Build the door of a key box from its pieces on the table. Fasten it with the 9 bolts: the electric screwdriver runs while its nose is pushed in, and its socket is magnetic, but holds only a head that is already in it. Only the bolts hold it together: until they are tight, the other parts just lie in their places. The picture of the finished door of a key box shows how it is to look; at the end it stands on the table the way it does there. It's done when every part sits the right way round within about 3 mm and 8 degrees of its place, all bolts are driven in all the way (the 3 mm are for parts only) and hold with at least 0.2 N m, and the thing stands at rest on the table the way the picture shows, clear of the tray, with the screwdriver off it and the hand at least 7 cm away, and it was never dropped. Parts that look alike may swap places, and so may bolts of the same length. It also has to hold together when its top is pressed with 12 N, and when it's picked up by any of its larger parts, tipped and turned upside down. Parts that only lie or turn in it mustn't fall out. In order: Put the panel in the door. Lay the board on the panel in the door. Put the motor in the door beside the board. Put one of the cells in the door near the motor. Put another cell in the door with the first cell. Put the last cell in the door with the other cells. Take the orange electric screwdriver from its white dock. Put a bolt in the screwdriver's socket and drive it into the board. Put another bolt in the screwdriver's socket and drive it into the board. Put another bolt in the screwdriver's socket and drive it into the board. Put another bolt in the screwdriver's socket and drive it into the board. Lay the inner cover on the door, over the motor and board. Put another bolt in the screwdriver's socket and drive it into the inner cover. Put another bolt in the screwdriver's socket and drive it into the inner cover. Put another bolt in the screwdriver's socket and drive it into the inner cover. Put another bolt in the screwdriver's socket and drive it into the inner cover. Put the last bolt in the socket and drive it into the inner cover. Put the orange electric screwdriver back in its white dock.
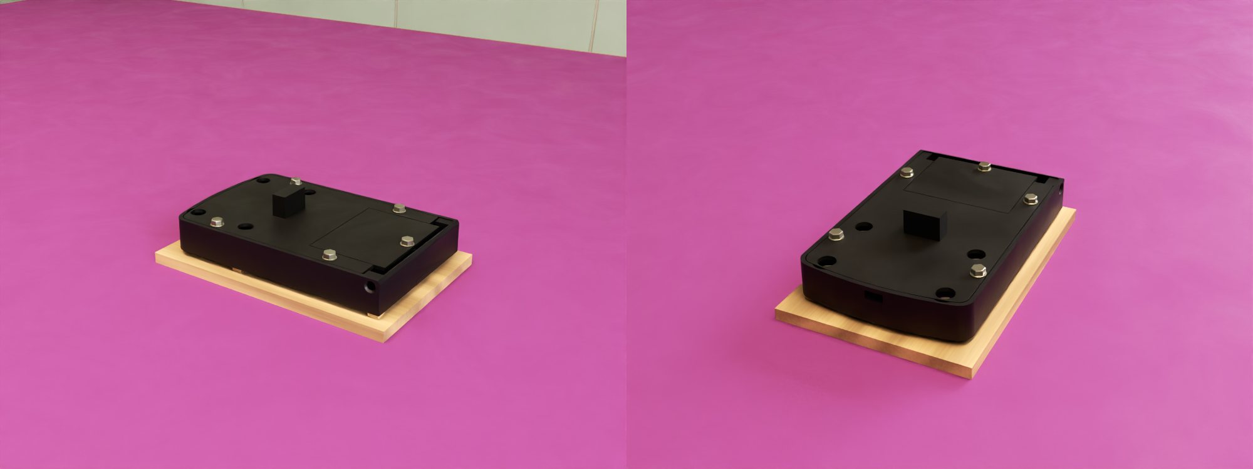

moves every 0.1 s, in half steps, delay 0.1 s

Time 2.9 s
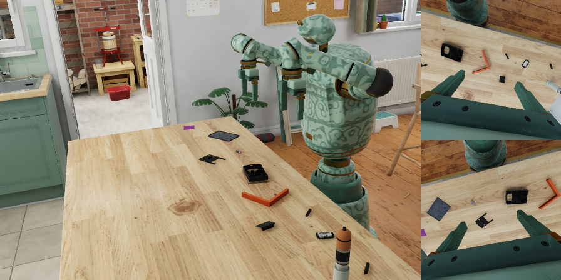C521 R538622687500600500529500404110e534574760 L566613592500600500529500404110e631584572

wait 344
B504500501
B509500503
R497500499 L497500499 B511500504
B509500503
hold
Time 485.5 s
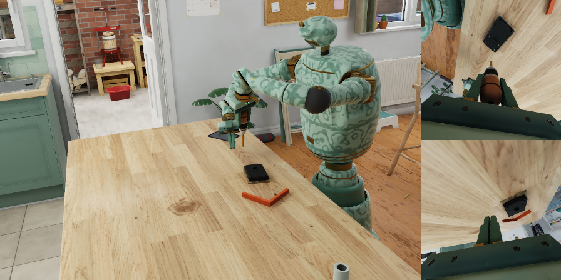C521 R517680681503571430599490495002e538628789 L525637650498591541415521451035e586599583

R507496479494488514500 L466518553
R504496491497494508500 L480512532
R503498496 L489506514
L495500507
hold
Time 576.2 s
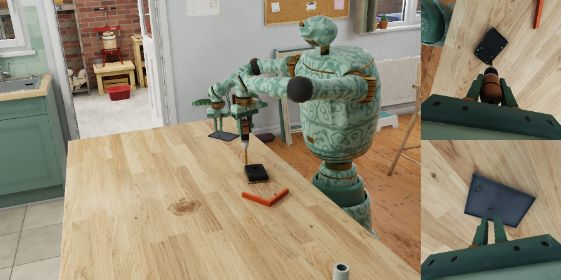C521 R502692769499600490599500489013e558616815 L529653656499600502416500446034e575593599

R502504499
hold
hold
hold
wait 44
R502506499 L502500499
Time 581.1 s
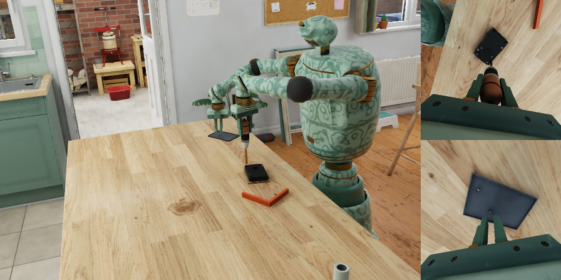C521 R502693769498600490599501489013e558616815 L529653656499600502416500446034e575593599

R500516500500500500496 L502506499
R500520500e493500495 L501508502
R502518499 L501506502
R502512499 L502504499
R504510500 L502502499
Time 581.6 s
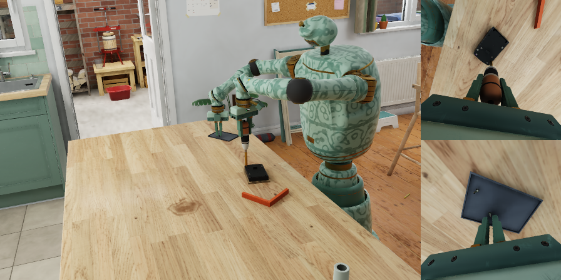C521 R502697769499600490599500489009e557617814 L529655657499600502416500446034e574594599

R503506501 L502502499
R501504502 L503500501
L503500501
hold
hold
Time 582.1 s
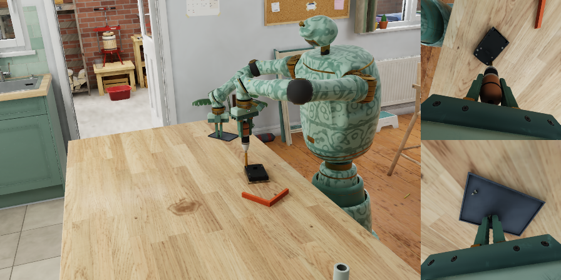C521 R502699769498600490599500489009e557617814 L530656657499600502416500446034e574595599

hold
hold
hold
L500498500
L500496500
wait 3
L501496502501500502500
L501498502
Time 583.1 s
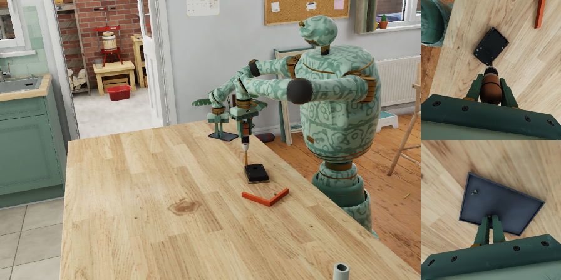C521 R502699769499600490599500489009e557617814 L529656657499600502416500446034e574595599

hold
L500500500
hold
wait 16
R502502499500500500491 L500498500
L501502502
